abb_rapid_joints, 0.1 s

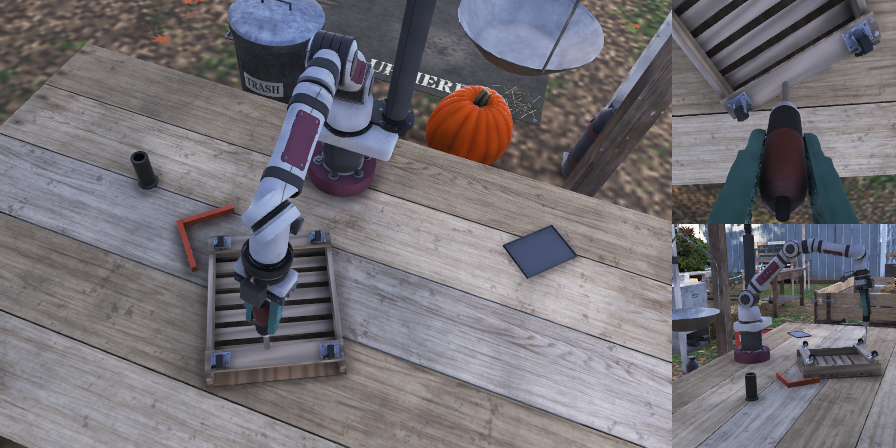R joints -5 39 62 -26 83 -8, 531 34 238, 16 -3 -99, 17 99 0, 30. Camera 806 200 986, -54 -13 -83, -33 94 7
MoveAbsJ [-4.8,39.4,61.8,-26.4,82.6,-8.3], vmax, fine, tool0;
g_MoveTo 29.7;

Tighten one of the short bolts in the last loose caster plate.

MoveAbsJ [-0.7,44.0,53.4,-26.8,86.4,-17.9], vmax, fine, tool0;
g_MoveTo 0.0;
